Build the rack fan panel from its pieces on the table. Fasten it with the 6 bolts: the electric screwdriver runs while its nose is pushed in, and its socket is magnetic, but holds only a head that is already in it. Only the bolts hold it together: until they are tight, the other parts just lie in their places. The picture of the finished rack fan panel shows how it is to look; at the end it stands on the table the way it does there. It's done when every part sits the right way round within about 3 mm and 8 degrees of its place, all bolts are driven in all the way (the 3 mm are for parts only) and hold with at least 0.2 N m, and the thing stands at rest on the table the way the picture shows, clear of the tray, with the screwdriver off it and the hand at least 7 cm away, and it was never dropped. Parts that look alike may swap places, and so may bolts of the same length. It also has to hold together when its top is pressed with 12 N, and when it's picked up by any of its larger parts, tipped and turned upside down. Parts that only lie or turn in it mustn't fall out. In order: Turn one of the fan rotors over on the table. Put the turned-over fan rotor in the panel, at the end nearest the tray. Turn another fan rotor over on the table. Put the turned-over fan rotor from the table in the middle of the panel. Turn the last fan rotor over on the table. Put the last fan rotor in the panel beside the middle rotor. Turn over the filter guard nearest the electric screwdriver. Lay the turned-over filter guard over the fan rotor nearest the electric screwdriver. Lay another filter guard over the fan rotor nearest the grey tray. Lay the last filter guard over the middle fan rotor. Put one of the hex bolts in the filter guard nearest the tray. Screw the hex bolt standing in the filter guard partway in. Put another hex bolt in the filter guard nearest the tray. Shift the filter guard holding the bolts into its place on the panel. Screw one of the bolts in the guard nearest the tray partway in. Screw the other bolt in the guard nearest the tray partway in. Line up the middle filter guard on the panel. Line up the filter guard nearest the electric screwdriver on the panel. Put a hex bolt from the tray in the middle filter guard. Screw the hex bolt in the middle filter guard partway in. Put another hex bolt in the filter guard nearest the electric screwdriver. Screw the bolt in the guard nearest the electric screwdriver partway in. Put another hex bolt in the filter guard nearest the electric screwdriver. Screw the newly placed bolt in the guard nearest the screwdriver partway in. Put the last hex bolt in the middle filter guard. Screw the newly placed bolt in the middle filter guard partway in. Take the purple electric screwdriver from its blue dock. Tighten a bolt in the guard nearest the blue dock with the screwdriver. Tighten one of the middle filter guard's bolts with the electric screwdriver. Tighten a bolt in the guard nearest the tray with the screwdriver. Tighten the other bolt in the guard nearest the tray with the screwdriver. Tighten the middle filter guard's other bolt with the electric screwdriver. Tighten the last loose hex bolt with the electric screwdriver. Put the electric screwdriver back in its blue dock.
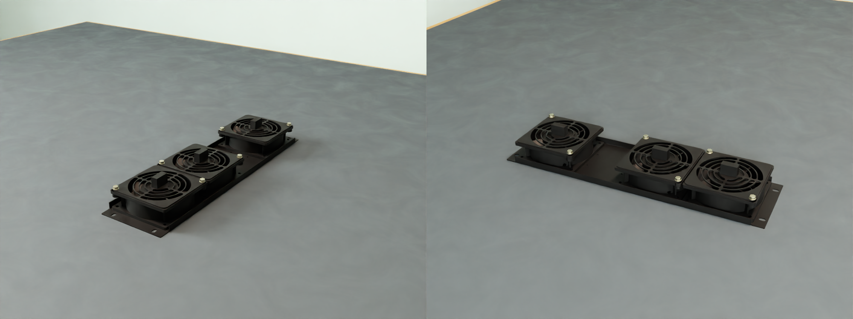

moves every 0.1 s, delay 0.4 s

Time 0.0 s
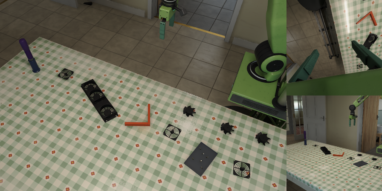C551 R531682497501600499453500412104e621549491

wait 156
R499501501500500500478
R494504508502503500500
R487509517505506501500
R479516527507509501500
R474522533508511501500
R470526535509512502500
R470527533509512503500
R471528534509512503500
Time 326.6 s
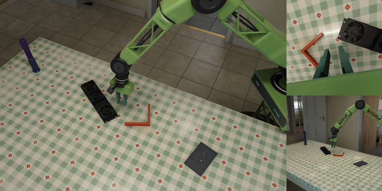C551 R473752436493597475410504543026e558609456

R547503472497482499500
R547505471497482499500
R546507471497481499500
R545508471497481499500
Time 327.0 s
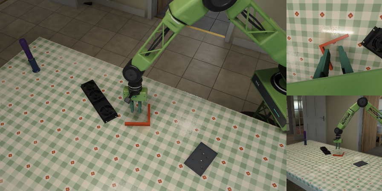C551 R495752421502596471401506514026e564602448

R545508471497482500500
R545509471497482500500
R545509472496481499500
R544509473496481499500
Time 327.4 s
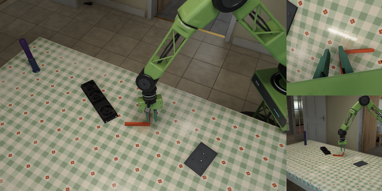C551 R512754411509595469401506490026e569598440

R544510474496481499500
R544511473496481499500
R539513474496483499500
R533511478497485500500
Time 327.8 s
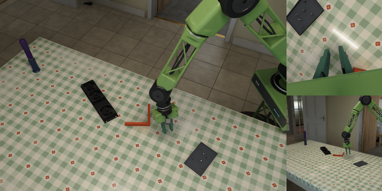C551 R534758397519593468409505459026e572597430

R525508485498488500500
R518506490498492499500
R510504494499496499500
hold
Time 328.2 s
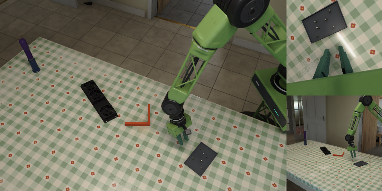C551 R550762387527591469421503438026e574599419

hold
hold
hold
hold
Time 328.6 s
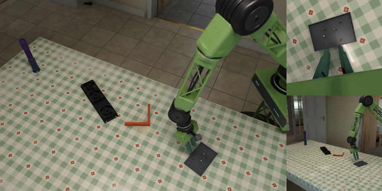C551 R560765381532590471432501427026e575600413

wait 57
R500500500499500500505
R503498495496501496500
R506495488493503491500
R511494479487506486500
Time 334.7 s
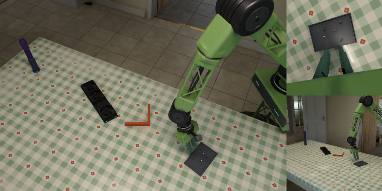C551 R560765380532590471432501427026e575600413

R514492472482508481500
R515493468478509478500
R514495468477510478500
R512498471479510481500
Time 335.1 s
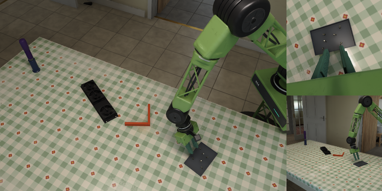C551 R562764377539585464430501429031e573602414

R510500476482509485500
R507501483486507489500
R505500490491505492500
R503500495495503496500
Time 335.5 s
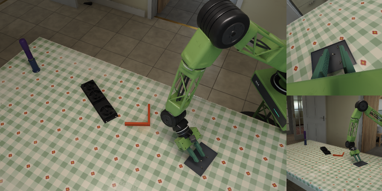C551 R568761364553555436421503438031e563614414

hold
hold
R500500500
hold
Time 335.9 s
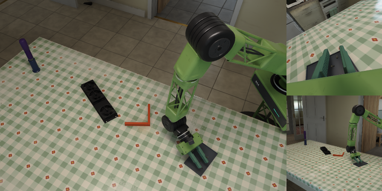C551 R570762358553536423417504445031e555626412

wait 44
R500500500500500500484
R500503500500501500500
R500507500
R500510500500501499500
R499510500500502500500
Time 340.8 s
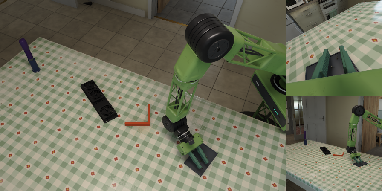C551 R570762358552535422416504445031e555627412

R499509500
R499508499
R499506499
R500504500
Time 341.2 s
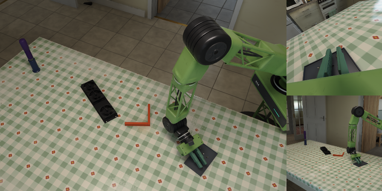C551 R570765358551535421416504447015e553629412

R501503500
hold
R500501500
R500500500500500500496
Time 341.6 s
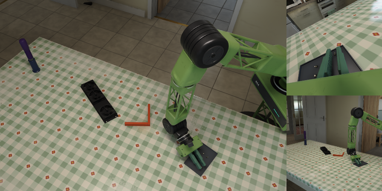C551 R570768357550535421415504448015e552632411

hold
R500500500
hold
hold
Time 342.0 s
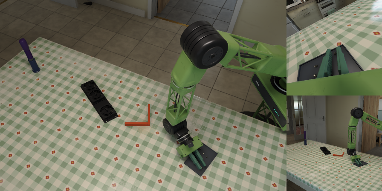C551 R570769357550535421415504448014e551633411

hold
hold
hold
R500500500500500500489
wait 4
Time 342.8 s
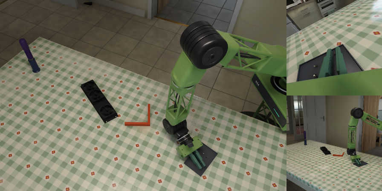C551 R570769357550535421415504448011e551633411

hold
hold
hold
hold
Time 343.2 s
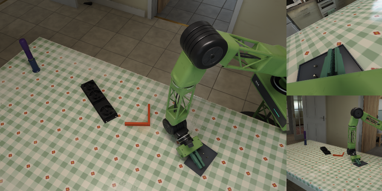C551 R570769357550535421415504448006e551633411

hold
R499499501
R496494503
R494489505
R494489506
R496492504
R498496502
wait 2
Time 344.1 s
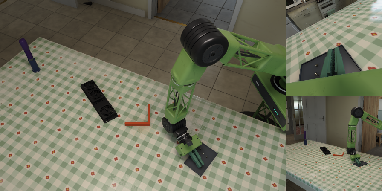C551 R569766359550535421415504448006e552631413

hold
hold
hold
hold
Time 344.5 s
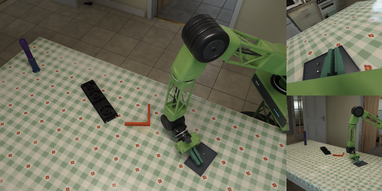C551 R568764360550535421415504448006e552629414

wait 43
R498499501499499502500
R493497505497496507500
R485494509494493513500
R476490513491489520500
R470489516489486525500
R468489517488485527500
R467490516489484527500
R469491516489483526500
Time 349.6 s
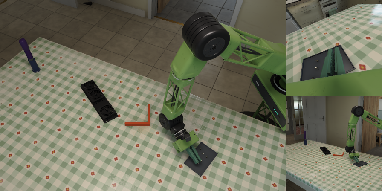C551 R565763362551536422418493443006e553627417

R470492516489482526500
R469493516490482526500
R468493517491482526500
R468494518491481525500
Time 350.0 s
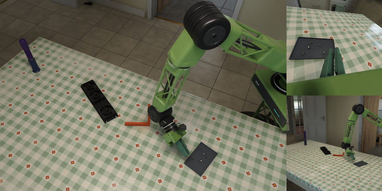C551 R551759369552544427443455432006e554622424

R468495518491480524500
R467495518491479524500
R466496518492479524500
R465497519493478524500
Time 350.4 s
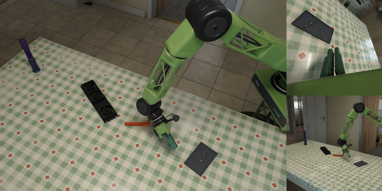C551 R538756377552554434485430431006e555618429

R465498519493477523500
R465498518493477522500
R466499518494476522500
R466499519495475522500
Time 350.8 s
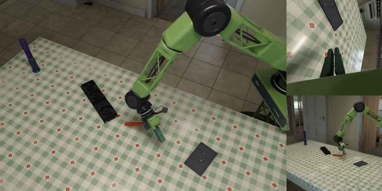C551 R523754385550565442532424443006e555616434

R465499519496475521500
R464501519496474520500
R464502518497473519500
R465504519497473518500
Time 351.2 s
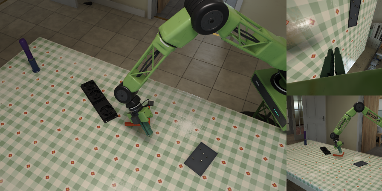C551 R508753393545575452572438469006e554617437

R466504520498472518500
R465504520499471517500
R465504519500471516500
R464506520500471515500
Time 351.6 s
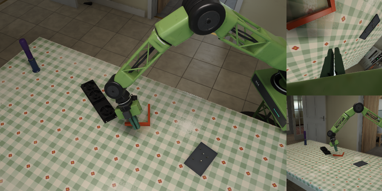C551 R494753400538584461591459501006e552619439

R464506520501470514500
R463506519502470513500
R463506519502470513500
R462507520503469512500
